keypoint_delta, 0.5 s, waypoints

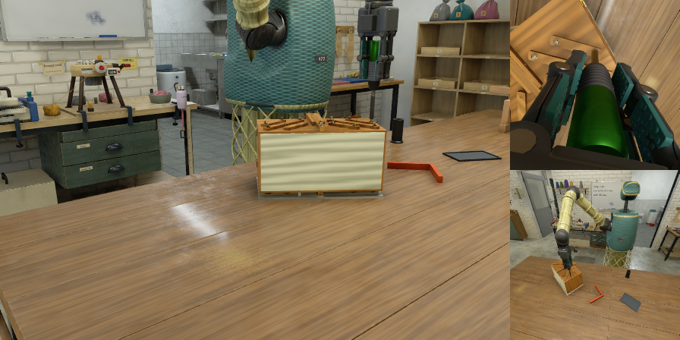R 290 85 1114, 0 100 0, 68 0 -73, 30. Base. Camera 387, 0 29 96, 100 1 0

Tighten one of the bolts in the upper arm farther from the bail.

R499509501521500478482500520 B500500500
